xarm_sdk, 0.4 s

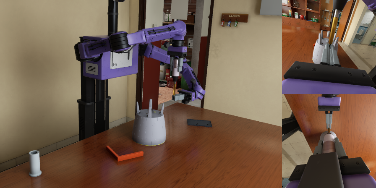R 498 31 361, 0 -1 -100, 100 2 0, 35. L 501 39 196, -18 -98 0, -98 18 0, 3. Base. Camera 1288 -1297 619, -59 77 -26, 79 62 4
right.set_servo_cartesian([498.3, 31.1, 361.5, 179.7, 0.4, 91.2])
right.set_gripper_position(320)
left.set_servo_cartesian([500.5, 39.4, 195.5, 23.1, -89.8, 56.8])
left.set_gripper_position(23)
base.move(0.0, 0.0, 0.0)

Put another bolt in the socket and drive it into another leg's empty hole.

right.set_servo_cartesian([498.4, 30.4, 357.4, 179.7, 0.4, 91.2])
right.set_gripper_position(225)
left.set_servo_cartesian([500.2, 39.1, 195.7, 23.4, -89.8, 56.5])
left.set_gripper_position(48)
